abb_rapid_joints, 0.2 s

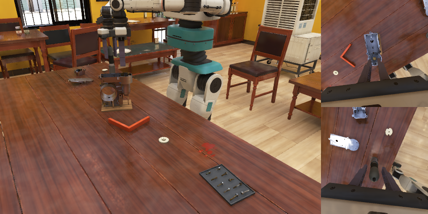R joints 98 57 -109 107 -89 77 129, 438 -281 156, 0 0 -100, -98 -18 0, 56. L joints 95 21 -95 70 -84 88 24, 558 120 225, 0 -1 -100, -42 -91 1, 22. Torso joints 399. Base. Camera 1066 1151 553, -52 -73 -44, -82 57 1
T_ROB_R: MoveAbsJ [98.0,56.8,-109.0,107.2,-89.3,77.0,129.3], vmax, fine, tool0;
T_ROB_R: g_MoveTo 56.3;
T_ROB_L: MoveAbsJ [95.4,20.9,-95.5,70.1,-84.0,88.4,23.8], vmax, fine, tool0;
T_ROB_L: g_MoveTo 21.9;
Set_torso [398.7];
Set_base [0.0,0.0,0.0];

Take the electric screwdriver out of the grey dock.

T_ROB_R: MoveAbsJ [94.6,56.1,-110.0,106.3,-92.1,73.7,129.9], vmax, fine, tool0;
T_ROB_L: MoveAbsJ [95.5,20.9,-95.4,70.2,-84.0,88.5,23.9], vmax, fine, tool0;
